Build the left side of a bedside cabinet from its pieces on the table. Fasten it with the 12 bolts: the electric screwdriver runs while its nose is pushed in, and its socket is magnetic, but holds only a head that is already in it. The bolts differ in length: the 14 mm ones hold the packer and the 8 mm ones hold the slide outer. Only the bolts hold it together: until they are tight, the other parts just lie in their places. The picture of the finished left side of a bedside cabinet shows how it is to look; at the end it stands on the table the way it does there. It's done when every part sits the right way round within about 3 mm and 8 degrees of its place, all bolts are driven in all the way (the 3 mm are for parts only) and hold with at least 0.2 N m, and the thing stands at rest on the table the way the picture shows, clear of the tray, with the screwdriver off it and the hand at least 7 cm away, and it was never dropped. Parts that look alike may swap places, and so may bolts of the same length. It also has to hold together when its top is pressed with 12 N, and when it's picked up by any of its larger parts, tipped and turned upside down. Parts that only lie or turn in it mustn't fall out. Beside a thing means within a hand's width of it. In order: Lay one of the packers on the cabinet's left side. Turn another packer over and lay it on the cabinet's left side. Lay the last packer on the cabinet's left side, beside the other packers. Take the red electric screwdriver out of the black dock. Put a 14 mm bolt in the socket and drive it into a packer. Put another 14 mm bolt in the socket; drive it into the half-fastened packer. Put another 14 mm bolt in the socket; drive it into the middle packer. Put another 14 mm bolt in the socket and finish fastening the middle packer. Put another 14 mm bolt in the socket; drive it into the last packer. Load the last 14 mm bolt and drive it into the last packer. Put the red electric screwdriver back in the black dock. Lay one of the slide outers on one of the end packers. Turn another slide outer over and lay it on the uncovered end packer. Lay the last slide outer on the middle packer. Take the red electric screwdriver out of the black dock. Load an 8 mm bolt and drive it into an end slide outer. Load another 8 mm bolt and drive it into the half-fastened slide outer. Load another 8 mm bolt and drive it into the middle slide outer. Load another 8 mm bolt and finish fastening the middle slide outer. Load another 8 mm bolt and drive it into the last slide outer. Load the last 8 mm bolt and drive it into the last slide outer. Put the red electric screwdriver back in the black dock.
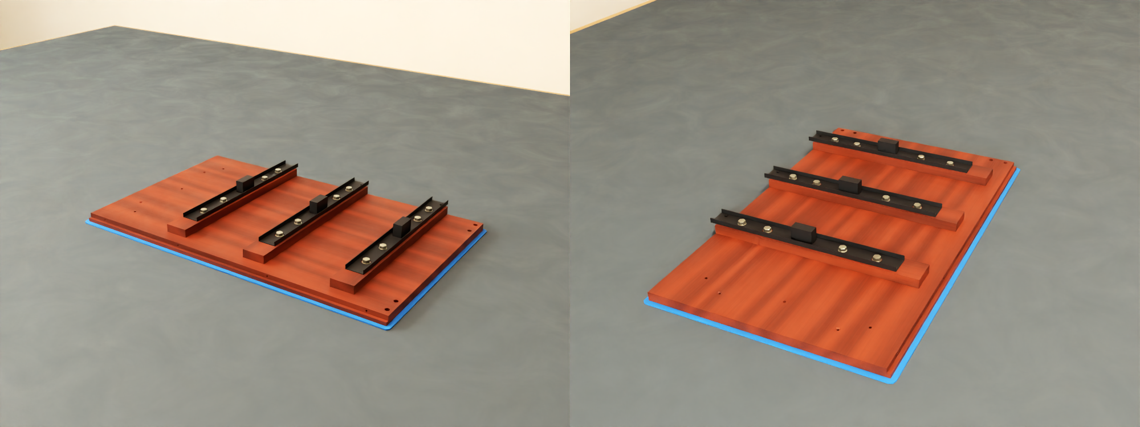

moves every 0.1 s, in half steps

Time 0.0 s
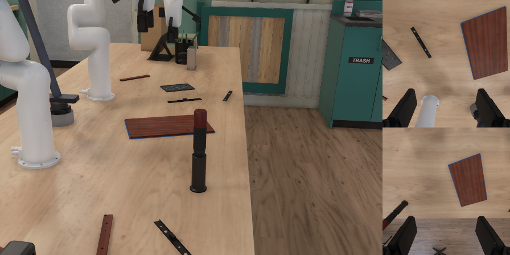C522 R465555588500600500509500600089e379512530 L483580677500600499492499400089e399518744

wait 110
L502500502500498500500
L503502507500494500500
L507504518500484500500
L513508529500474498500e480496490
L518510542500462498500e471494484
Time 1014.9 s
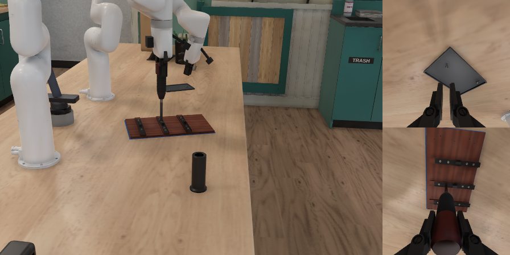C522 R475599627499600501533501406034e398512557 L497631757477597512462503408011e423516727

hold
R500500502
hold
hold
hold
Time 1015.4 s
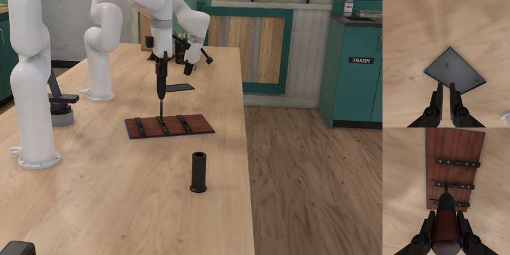C522 R474599627499600500533500406034e398512557 L497631757477597512462503408011e423516727

hold
hold
hold
hold
hold
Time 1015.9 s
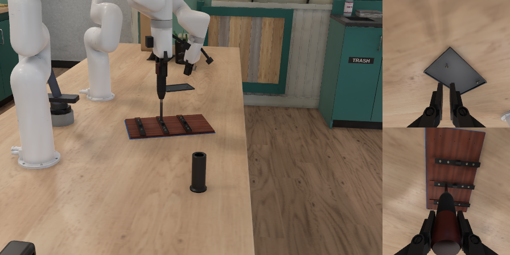C522 R474599627499600500533500406034e398512557 L497631757477597512462503408011e423516727

hold
hold
hold
hold
hold
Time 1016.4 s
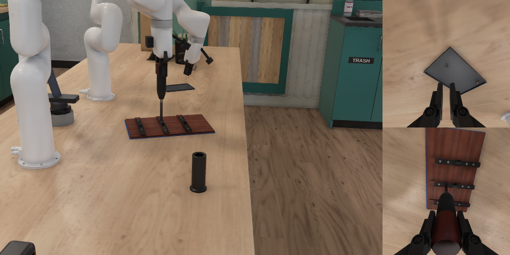C522 R474599627499600500533500406034e398512557 L497631757477597512462503408011e423516727

hold
hold
hold
hold
hold
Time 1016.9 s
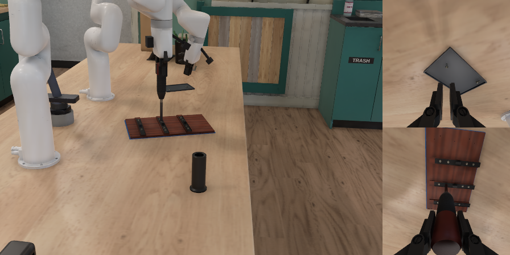C522 R474599627499600500533500406034e398512557 L497631757477597512462503408011e423516727

hold
R498500500
R498504502
R498506502
R498508502
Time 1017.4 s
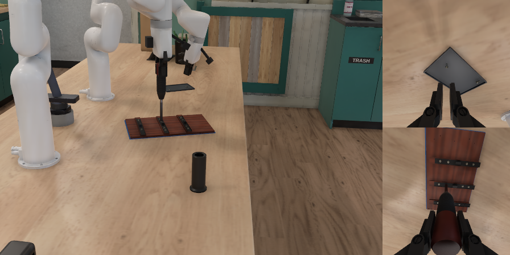C522 R474599627500600500533500406034e399512557 L497631757477597512462503408011e423516727

R498508500
hold
R498508500
hold
R498510500
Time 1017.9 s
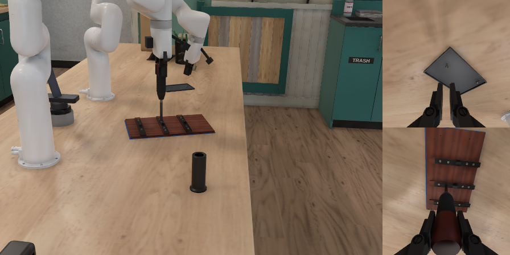C522 R474599627500600500533500406034e399512557 L497631757477597512462503408011e423516727

hold
hold
hold
R498510500
hold
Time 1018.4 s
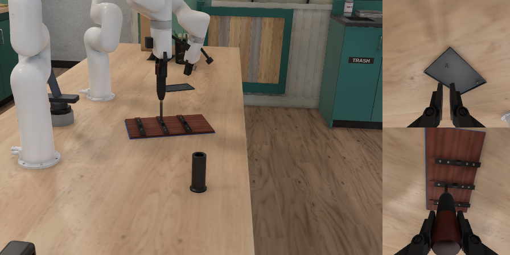C522 R474600627500600500533500406034e399512557 L497631757477597512462503408011e423516727

hold
hold
hold
R498510498
hold
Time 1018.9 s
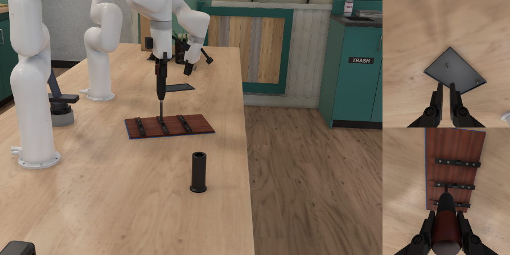C522 R474600627500600500533500406034e399512557 L497631757477597512462503408011e423516727

hold
hold
hold
hold
R498510500
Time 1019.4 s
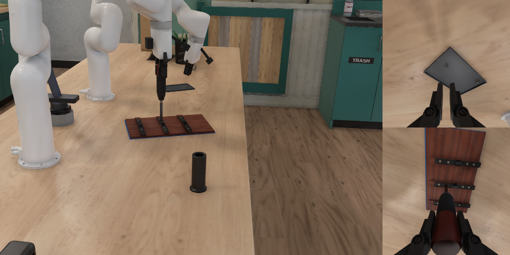C522 R474600627500600500533500406034e399512557 L497631757477597512462503408011e423516727

hold
hold
hold
hold
R498510500
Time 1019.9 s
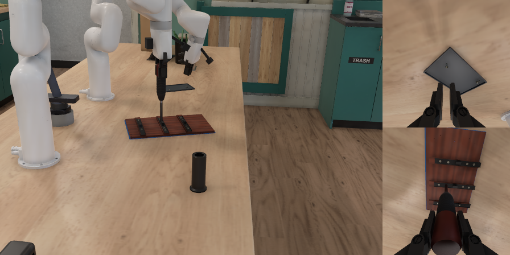C522 R474600627500600500533500406034e399512557 L497631757477597512462503408011e423516727

hold
hold
hold
hold
hold
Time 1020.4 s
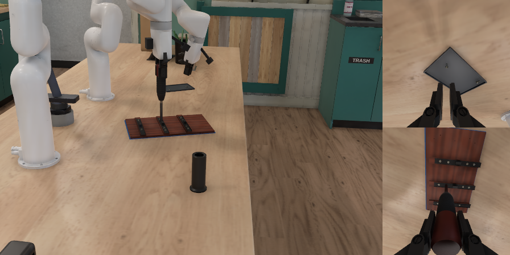C522 R474600627500600500533500406034e399512557 L497631757477597512462503408011e423516727

R498510498
hold
hold
hold
hold
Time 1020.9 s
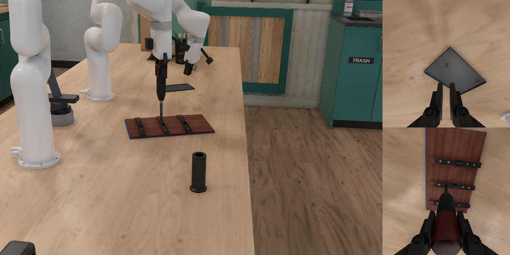C522 R474600627500600500534500406034e399512557 L497631757477597512462503408011e423516727

hold
hold
hold
hold
hold
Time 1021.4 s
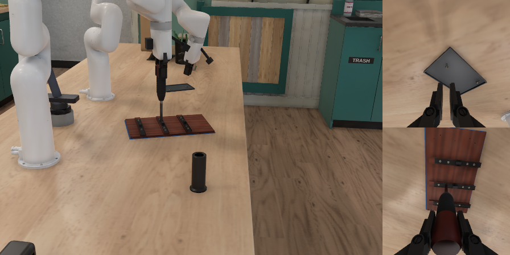C522 R474600627500600500533500406034e399512557 L497631757477597512462503408011e423516727

hold
R498484500
R498444498
R498436500
R504456503
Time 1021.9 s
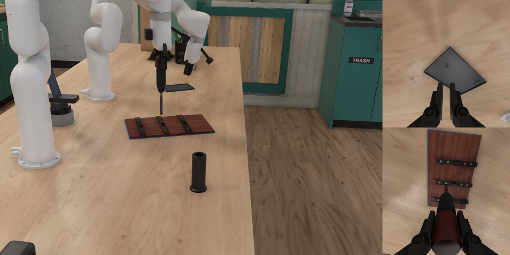C522 R474592627500600500533500406034e396512556 L497631757477597512462502408011e423516727

hold
hold
hold
hold
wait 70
L498504500
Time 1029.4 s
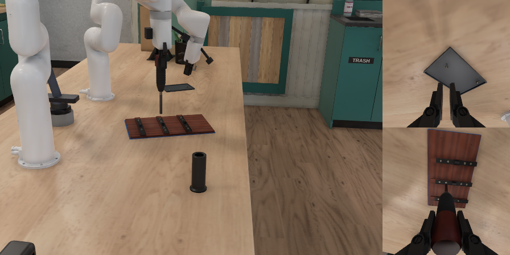C522 R474591627500600500533500406034e396512556 L497631757477597512462503408011e423516727

L498510502
L493524503500498500500
L491534504502496500500
L487544505
L489544506502496500500
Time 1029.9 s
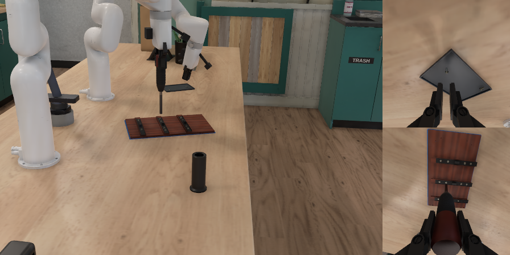C522 R474591627500600500533500406034e396512556 L495638759477597512464503407011e425517729

L489544506
L492540500500498500500
L495528503
L498520502
L500512500
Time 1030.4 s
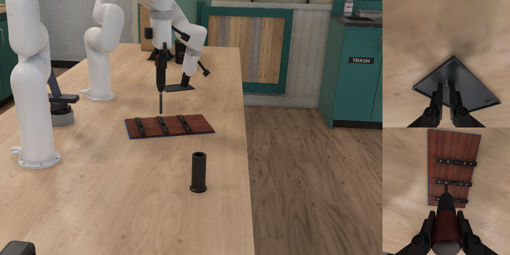C522 R474591627500600500533500406034e396512556 L494647759476596512465503406011e429520732

hold
L500504500
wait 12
L500504500500498500496
hold
hold
hold
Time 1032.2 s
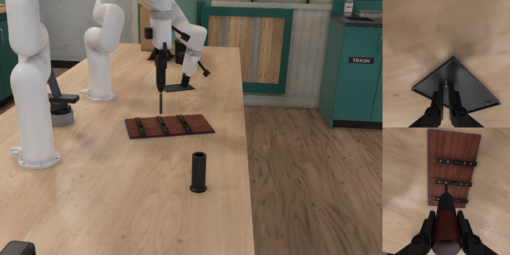C522 R474591627500600500533500406034e396512556 L494647759476596512466503406007e429520732

hold
hold
L500504502500500500497
hold
hold
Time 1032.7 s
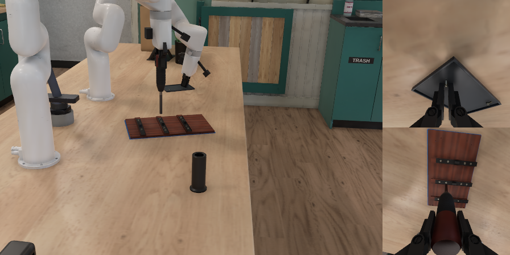C522 R474591627500600500533500406034e396512556 L494647759476596512465503406006e429520732

L498504500
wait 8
L498500500
L498496500
L498490502500508500500
L499486504500518500500
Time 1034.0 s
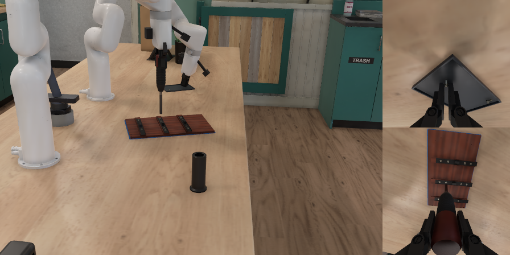C522 R474591627500600500533500406034e396512556 L494645759477596513462503408006e429519732

L499484506500534498500
L495488507498552500500
L494492511498566500500
L492498511500574500500
L492504511502568500500
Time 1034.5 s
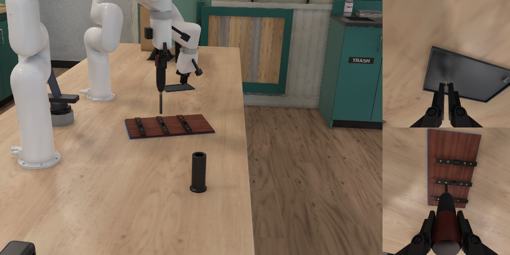C522 R474591627499600500533500406034e396512556 L492644761487597522421503439006e424516729

L494506509502554500500
L497510505502534500500
L499512504500518500500
L500512500500506500500e504504513
L498510500
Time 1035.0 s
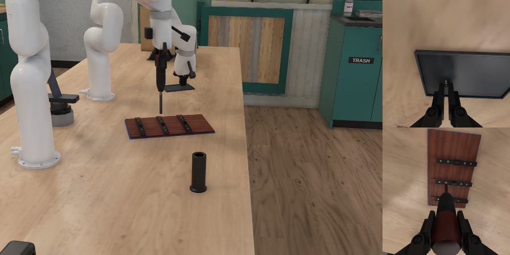C522 R474591627500600500533500406034e396512556 L491646762491596525409503458006e423516729

hold
hold
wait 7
L500500500500500500504
hold
hold
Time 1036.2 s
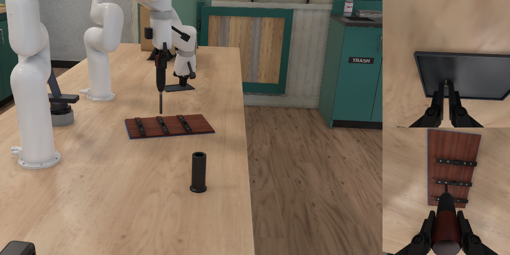C522 R474591627500600500533500406034e396512556 L492646762491596525409503458011e423516730

hold
hold
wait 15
L500496500
L500490500500504500500
L500484500498510502500
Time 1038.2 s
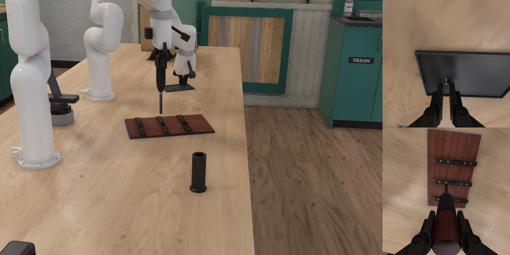C522 R474591627500600500533500406034e396512556 L492645762492596525409503460010e422516729

L500482500495520505503
L502480498492538509503
L503482496489554512503
L500486498487566514497
L502488498487574514500
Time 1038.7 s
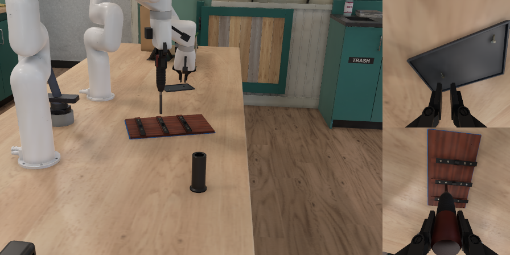C522 R474591627499600500533500406034e396512556 L492641762493598520400492502013e419515727

L503490496485576511500
L501490494485578511500
L501490496485578511500
L503488496486580509500
L503490496486576507500
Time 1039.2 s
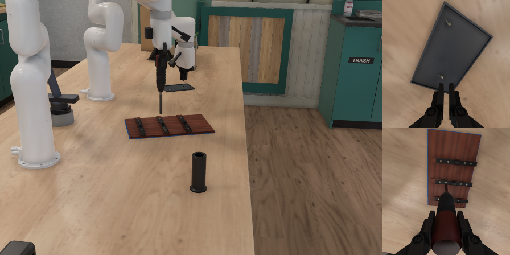C522 R474591627500600500533500406034e396512556 L492638761495599513427488567008e417514726

L503490496489576506500
L503490496489578506500e491498506
L503488496487580504500
L503490496487578504500
L503492496489578502500
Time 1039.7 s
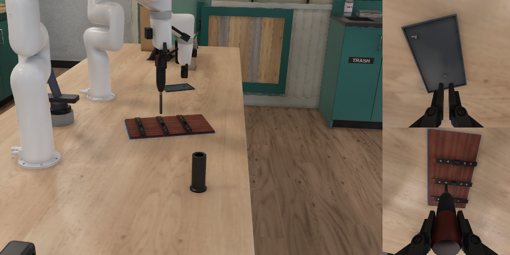C522 R474591627500600500533500406034e396512556 L493635760498600505488495599008e415513727

L502492498490578500500
L500492498488578500500
L503490496488580498500
L503490496491578496500
L505490495491580496500
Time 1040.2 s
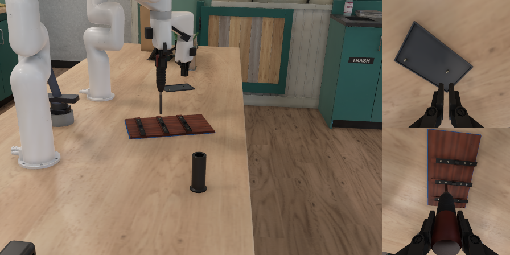C522 R474591627500600500533500406034e396512556 L494633759500600497555502584007e413513726

L503490496491576494500
L502492498491572494500
L502492498493560495500
L502494498495542495500
L500496498496526497500e494500509
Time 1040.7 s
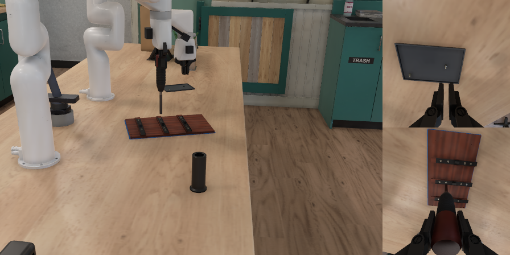C522 R474591627500600500533500406034e396512556 L494631758502600491589503545008e413513727

hold
L500500500500504500500
hold
hold
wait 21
L500504500
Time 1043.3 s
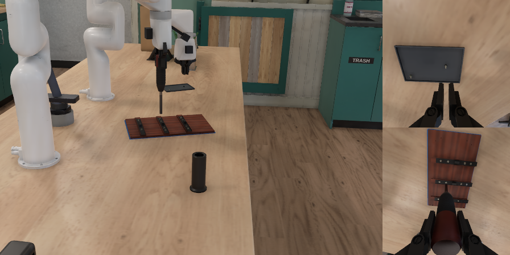C522 R474591627500600500533500406034e396512556 L494631758501600490591503542008e412513728

L502510498
L501522496
L499532494500502500500
L497544493500504500500
L499546494
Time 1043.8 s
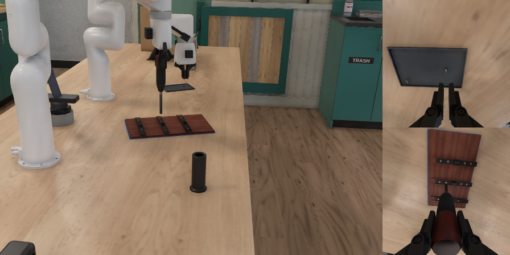C522 R474591627500600500533500406034e396512556 L494637757501600490591503540008e414515734

L499546494502502498500
L501540494502502498500
L499532496
L500522500
L498514502
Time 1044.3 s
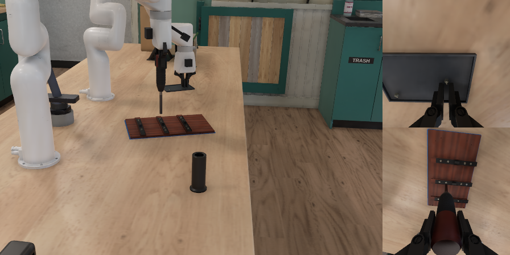C522 R474591627500600500533500406034e396512556 L494647756501600491592502539008e417518740

L500508502
hold
hold
hold
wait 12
L496502501
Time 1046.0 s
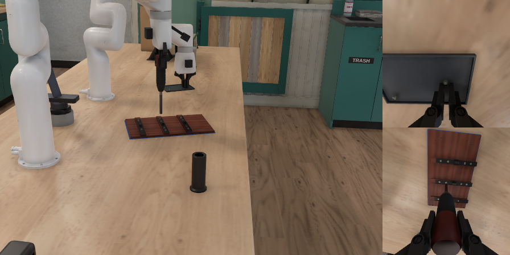C522 R474591627500600500533500406034e396512556 L494647756502600491592502539007e417519741

L496502499500500500497
hold
L498502500
hold
hold
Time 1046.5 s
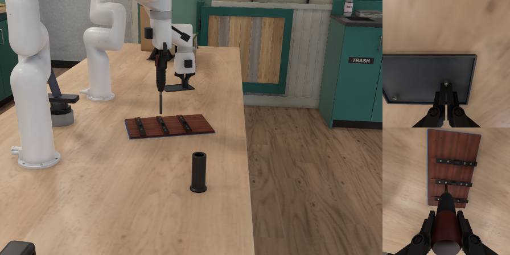C522 R474591627500600500533500406034e396512556 L494647756502600492592502539002e417518740

hold
hold
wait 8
L500500500498500500505
hold
L500500500500500500500
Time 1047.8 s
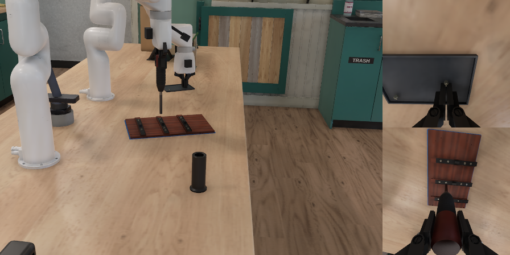C522 R474591627500600500533500406034e396512556 L494647756502600491592502539005e417518740

hold
hold
hold
L500502502500500500497
hold
hold
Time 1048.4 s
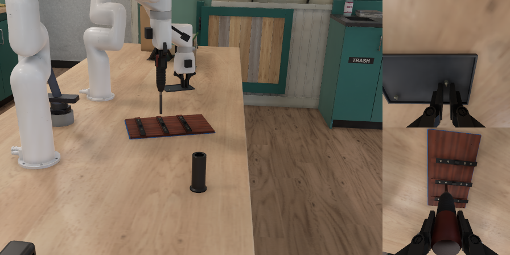C522 R474591627500600500533500406034e396512556 L494647756502600491592502539008e417518740

hold
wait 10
L500502502
L499502504
hold
L499502506
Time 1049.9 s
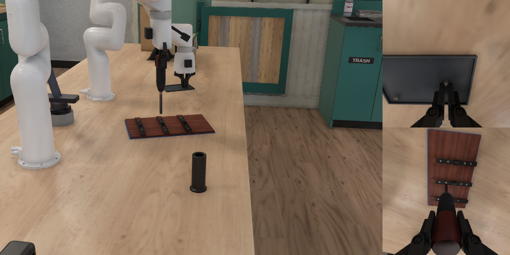C522 R474591627500600500533500406034e396512556 L494647757502600491592502539005e417518740

hold
L497504504
L498506502
hold
hold
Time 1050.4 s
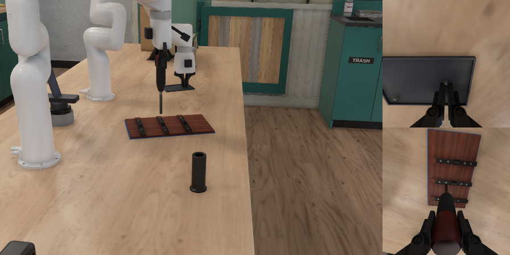C522 R474591627500600500533500406034e396512556 L494647757502600491592502539005e417518741

L496506501500500502495
L498500502
L498506502
hold
hold
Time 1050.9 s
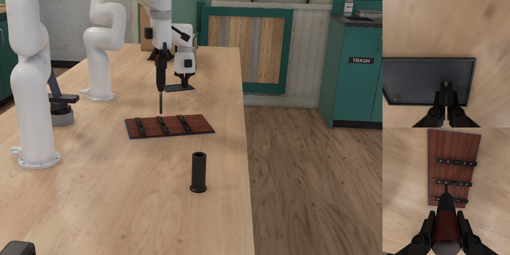C522 R474591627500600500533500406034e396512556 L494647757501600491592502539002e417519741

hold
hold
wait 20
L498500498
L498492498
L498480491498496502500
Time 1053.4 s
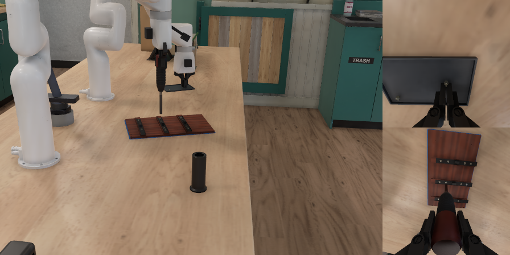C522 R474591627499600500533500406034e396512556 L493647757501600491592503539002e417518740

L499468484497490505500
L498464461491478513500
L499466434487466522500
L497470412484454529500
L494476399484444538500
